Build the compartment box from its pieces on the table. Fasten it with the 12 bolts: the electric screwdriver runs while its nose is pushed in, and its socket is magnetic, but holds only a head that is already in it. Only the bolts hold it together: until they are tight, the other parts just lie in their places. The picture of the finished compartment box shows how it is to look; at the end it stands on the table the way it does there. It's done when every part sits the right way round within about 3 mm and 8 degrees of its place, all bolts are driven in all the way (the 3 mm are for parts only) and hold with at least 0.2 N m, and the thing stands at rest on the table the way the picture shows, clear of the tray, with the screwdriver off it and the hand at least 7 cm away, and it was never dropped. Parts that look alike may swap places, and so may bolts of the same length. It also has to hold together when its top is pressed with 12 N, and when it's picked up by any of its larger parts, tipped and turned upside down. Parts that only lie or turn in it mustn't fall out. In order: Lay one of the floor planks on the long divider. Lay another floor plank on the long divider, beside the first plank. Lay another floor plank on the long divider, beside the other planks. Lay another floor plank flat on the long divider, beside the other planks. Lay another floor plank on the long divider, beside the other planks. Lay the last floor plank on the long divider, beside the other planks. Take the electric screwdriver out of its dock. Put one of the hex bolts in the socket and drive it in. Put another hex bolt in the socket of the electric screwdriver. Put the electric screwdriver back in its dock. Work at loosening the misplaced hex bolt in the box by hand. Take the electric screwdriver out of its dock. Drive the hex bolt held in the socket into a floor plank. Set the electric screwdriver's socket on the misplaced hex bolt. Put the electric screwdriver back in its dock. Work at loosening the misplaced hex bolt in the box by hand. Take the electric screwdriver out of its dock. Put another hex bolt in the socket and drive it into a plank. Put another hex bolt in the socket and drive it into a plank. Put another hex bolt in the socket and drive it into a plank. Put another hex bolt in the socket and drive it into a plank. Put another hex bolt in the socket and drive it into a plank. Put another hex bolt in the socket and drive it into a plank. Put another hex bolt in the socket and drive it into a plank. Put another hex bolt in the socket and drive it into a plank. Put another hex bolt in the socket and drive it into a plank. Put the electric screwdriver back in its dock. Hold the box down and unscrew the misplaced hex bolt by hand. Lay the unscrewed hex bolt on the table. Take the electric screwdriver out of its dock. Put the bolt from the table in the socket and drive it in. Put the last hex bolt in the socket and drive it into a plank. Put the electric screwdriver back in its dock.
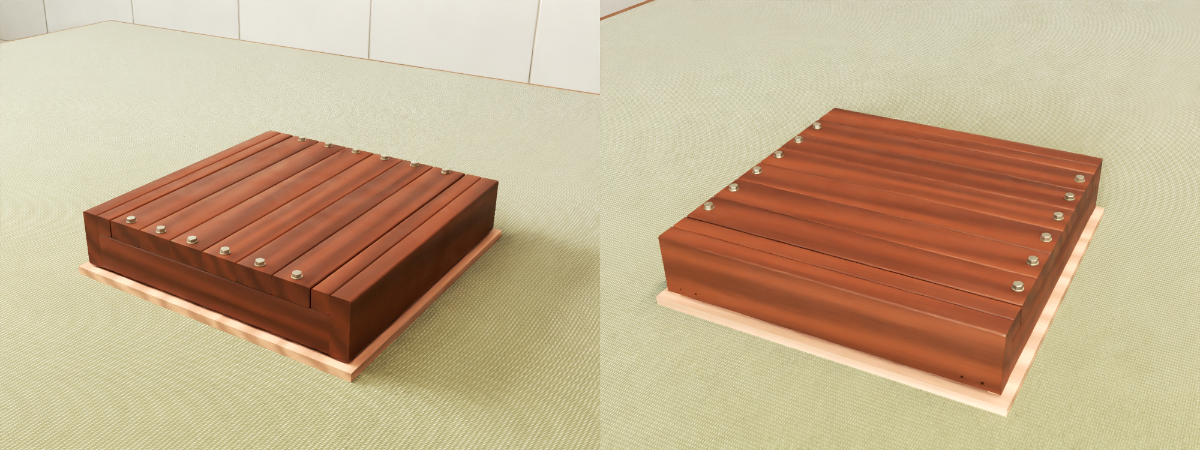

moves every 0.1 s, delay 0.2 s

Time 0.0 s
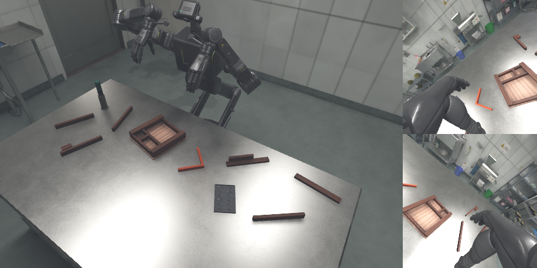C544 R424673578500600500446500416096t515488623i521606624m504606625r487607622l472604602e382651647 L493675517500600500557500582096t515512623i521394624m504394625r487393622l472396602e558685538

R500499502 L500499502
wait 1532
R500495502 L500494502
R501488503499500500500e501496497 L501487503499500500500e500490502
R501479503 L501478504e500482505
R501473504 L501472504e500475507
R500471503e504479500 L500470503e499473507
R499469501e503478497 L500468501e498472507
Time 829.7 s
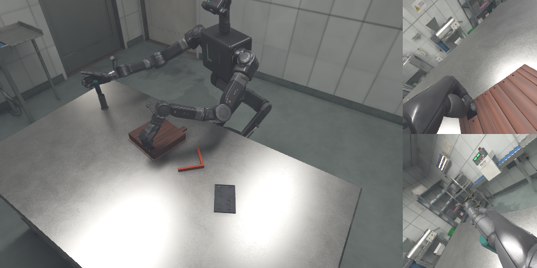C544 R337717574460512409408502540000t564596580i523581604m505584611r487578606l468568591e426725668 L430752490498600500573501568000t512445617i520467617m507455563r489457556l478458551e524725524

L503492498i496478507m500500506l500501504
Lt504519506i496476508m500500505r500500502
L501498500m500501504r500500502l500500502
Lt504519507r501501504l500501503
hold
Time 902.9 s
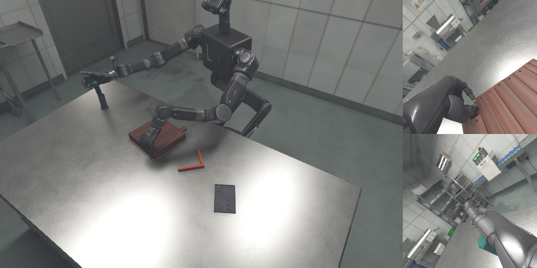C544 R338717574460512409408502540000t564596580i523581604m505584611r487578606l468568591e426725668 L432755486500600500572500569002t513464624i522440624m506455570r490458562l479459555e524725523

Li497500500
hold
hold
hold
hold
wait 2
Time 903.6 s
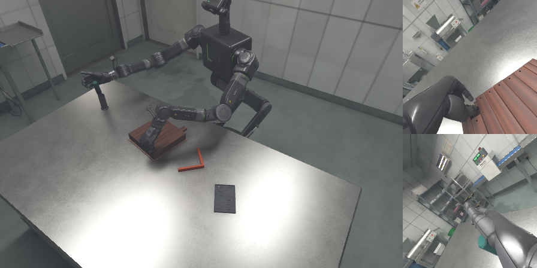C544 R338717574460512409408502540000t564596580i523581604m505584611r487578606l468568591e426725668 L432755486500600500572500569003t515466625i516440626m507456574r490460566l479461560e524725523

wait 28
Lt500501500
Lt500502500i500499500
hold
hold
hold
hold
hold
hold
hold
hold
hold
hold
hold
hold
hold
hold
hold
hold
hold
hold
hold
hold
hold
hold
hold
hold
hold
hold
hold
L501499500500502500500
L501499500500506500500
L502498500500510500500
L502498500500513500500
L501499500500514500500
L501499499500513500500
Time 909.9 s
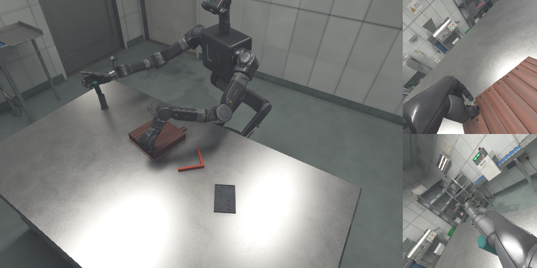C544 R338717574460512409408502540000t564596580i523581604m505584611r487578606l468568591e426725668 L432755486500600500577500563005t515467625i516440626m507456574r490460566l479461560e525725523

L501498500501511500500
L502499500501509500500
hold
L501499500500502501500
hold
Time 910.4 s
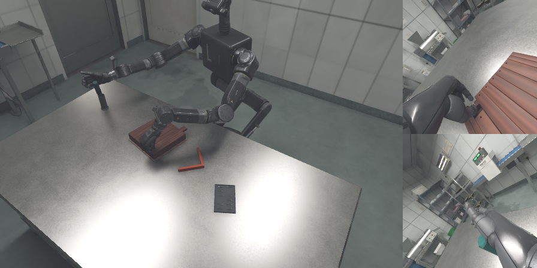C544 R338717574460512409408502540000t564596580i523581604m505584611r487578606l468568591e426725668 L432755486501600500589499545005t515467625i516440626m507456574r490460566l479461560e527723521

hold
L501498501
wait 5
Lt500498500i500502500
Lt500494500i500506500
Lt500494500i501506500
Lt500494499i501507499
